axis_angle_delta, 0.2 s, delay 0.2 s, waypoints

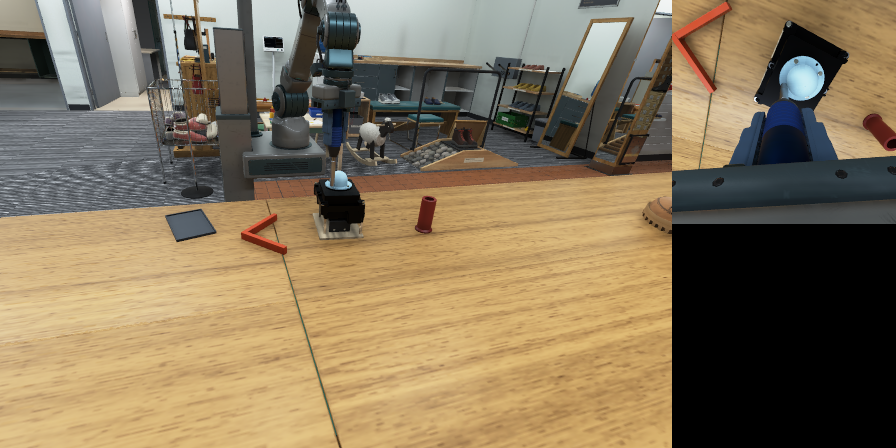R 66 -543 247, 0 -1 -100, 91 41 0, 33. Base. Camera -184 -1333 458, 28 84 -47, 95 -29 6

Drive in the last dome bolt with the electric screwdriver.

position: 0.0 0.0 -0.4; rotation: 0.74 -0.56 -0.36 0.4; gripper: 0.0
base: 0.0 0.0 0.1
